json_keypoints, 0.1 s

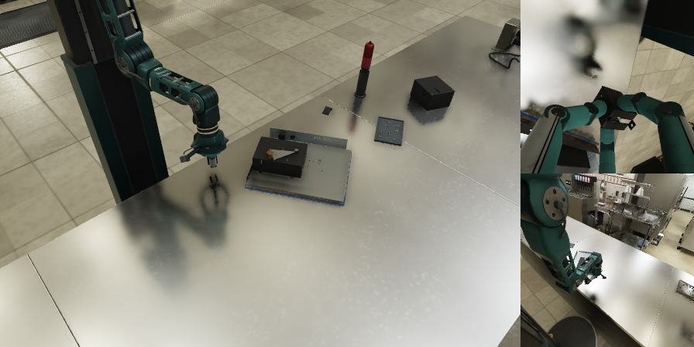R 342 93 80, -39 24 -89, -79 42 45, 22, tips 0 -10 150, 20 12 151, -22 13 151. Base. Camera 1175 -422 932, -55 47 -69, 66 75 0
{"arm": {"points": [388.3, 63.7, 186.7, 358.6, 83.6, 70.2, 325.2, 101.5, 89.5], "thumb": [0.0, -9.7, 150.3], "index": [20.0, 11.5, 151.3], "middle": [-22.4, 12.9, 151.4]}, "base": [0.0, 0.0, 0.000]}

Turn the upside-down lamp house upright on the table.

{"arm": {"points": [372.4, 68.2, 196.8, 354.7, 83.8, 78.3, 330.9, 95.8, 86.7], "thumb": [0.0, -1.5, 146.2], "index": [2.0, 1.6, 142.3], "middle": [-4.5, 2.6, 142.9]}}
